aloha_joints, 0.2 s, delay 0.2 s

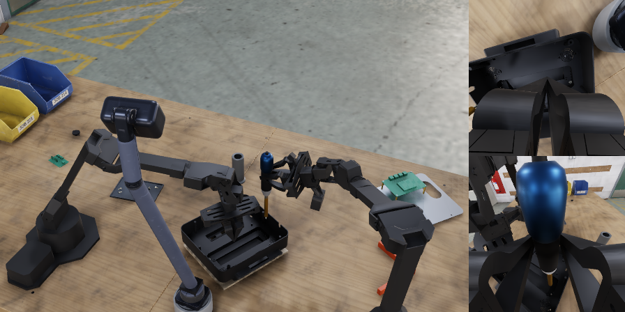R joints 39 -5 115 81 52 79, 287 -81 262, -8 94 -33, 100 8 0, 29. L joints 78 32 63 1 82 122, 166 -38 125, 0 -6 -100, -70 72 -4, 0. Camera -810 -521 1282, 70 34 -63, 42 -91 -2
[1.359, 0.553, 1.097, 0.016, 1.436, 2.126, 0.00, 0.685, -0.094, 2.014, 1.407, 0.908, 1.385, 0.44]

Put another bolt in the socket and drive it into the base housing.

[1.505, 0.782, 0.758, -0.227, 1.587, 2.300, 0.00, 0.690, -0.042, 2.140, 1.560, 0.894, 1.134, 0.38]
